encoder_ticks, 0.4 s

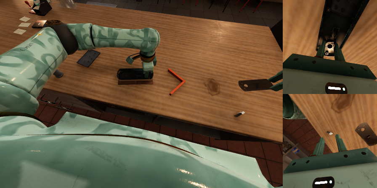R joints 78 71 -53 100 151 -148 -164, 444 -423 210, -15 5 -99, 94 -31 -16, 37. L joints 88 21 -93 93 108 -101 34, 494 64 55, 0 1 -100, 94 33 1, 27. Torso joints 255. Base. Camera 160 13 506, 40 9 -91, 23 -97 0
2932,2851,1450,3180,3772,370,183,37,3051,2290,994,3110,3280,900,2429,27,255,0,0,2048

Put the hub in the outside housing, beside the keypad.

2933,2851,1449,3180,3772,369,184,37,3050,2291,993,3112,3278,901,2430,42,255,0,0,2048
